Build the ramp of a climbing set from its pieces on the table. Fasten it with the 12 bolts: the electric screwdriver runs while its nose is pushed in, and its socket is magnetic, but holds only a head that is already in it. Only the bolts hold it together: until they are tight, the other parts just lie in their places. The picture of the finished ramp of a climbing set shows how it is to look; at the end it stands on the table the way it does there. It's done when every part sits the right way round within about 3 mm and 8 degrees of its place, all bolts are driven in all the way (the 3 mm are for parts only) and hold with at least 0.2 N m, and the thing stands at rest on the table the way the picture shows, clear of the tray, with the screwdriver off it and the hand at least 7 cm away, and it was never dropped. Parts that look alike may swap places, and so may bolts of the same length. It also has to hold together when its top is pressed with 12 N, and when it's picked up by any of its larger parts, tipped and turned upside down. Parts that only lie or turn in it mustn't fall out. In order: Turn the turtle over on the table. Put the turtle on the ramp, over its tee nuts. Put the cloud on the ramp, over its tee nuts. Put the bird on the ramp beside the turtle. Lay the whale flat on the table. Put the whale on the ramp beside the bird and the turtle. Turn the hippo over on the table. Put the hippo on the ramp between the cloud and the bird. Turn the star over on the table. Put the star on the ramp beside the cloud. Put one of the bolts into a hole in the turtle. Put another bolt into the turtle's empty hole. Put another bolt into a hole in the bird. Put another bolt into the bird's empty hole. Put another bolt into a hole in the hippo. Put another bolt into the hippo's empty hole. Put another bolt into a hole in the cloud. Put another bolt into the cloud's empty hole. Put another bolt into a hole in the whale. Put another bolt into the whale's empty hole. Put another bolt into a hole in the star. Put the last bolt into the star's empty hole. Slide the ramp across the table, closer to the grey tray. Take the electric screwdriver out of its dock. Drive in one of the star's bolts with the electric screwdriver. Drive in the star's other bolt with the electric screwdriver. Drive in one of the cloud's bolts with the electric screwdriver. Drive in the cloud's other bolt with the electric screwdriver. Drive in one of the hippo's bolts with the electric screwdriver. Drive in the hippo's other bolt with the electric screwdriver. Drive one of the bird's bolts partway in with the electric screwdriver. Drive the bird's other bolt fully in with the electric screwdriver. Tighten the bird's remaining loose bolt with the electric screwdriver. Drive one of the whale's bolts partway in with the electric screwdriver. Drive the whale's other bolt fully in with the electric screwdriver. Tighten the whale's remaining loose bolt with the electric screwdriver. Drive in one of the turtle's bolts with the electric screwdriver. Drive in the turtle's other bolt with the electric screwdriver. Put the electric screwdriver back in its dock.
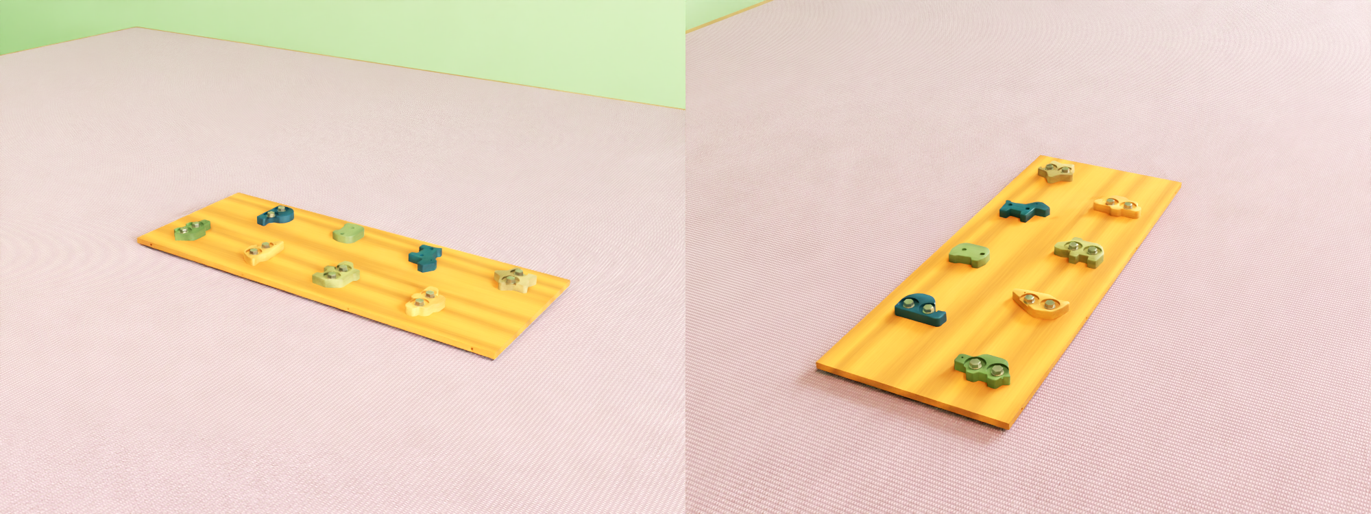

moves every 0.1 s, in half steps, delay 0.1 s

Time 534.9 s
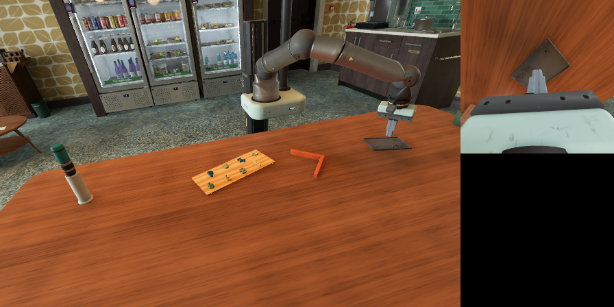C532 R654619454507599508420501560000e565531477

R528536505498476504500e534538499
R507528500498492501500
hold
hold
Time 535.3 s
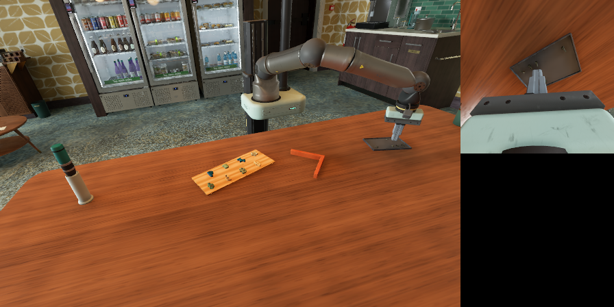C532 R659625455503600507410499544000e575539477

hold
hold
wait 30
R498504492498500501500
R495512480491500505500
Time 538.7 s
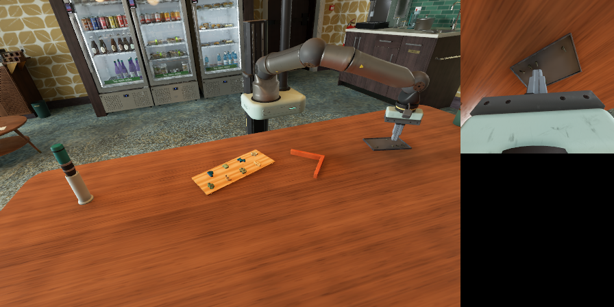C532 R659625455503600507410500544000e575539477

R493516476490500506500
R496514486493500504500
R499512494497500502500
R502510499
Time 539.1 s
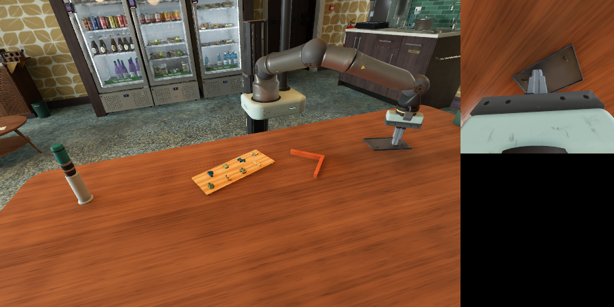C532 R658628451500600501410499544000e577540477

R500510500
R498508501
R496506505
R493502508
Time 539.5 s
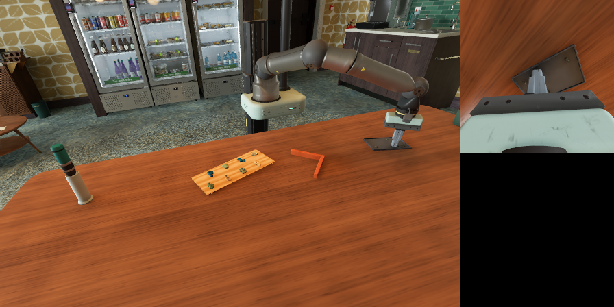C532 R658630451500600501410499544000e577541477

R494502513
R495502512
R495502512
R497500506
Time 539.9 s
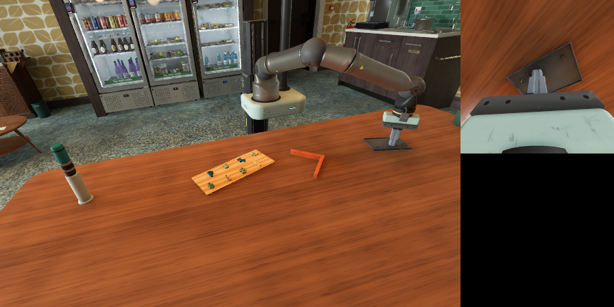C532 R657630453500600501410499544000e576539477

R498498504
R499498503
hold
R501498502
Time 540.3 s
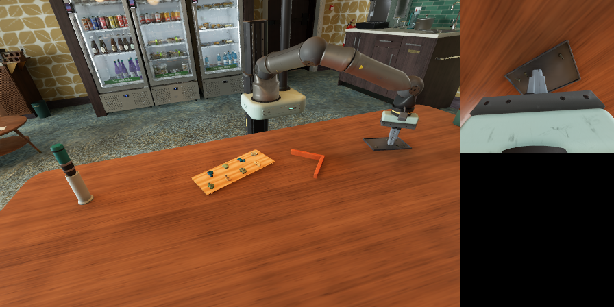C532 R656629454500600501410499544000e575538477

R500498500
hold
hold
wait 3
R500498500500500500514
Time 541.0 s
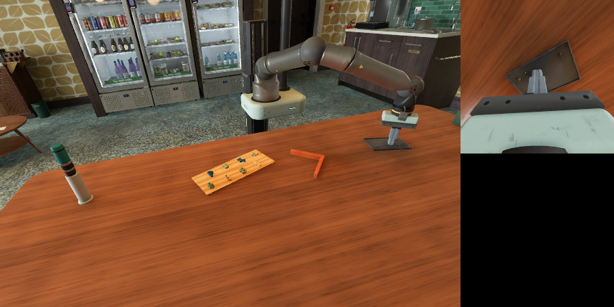C532 R657629454500600501410499544000e575538477

R501490502500500500510
R503482505502500499500
R509482511509500495500
R512484514512498493500
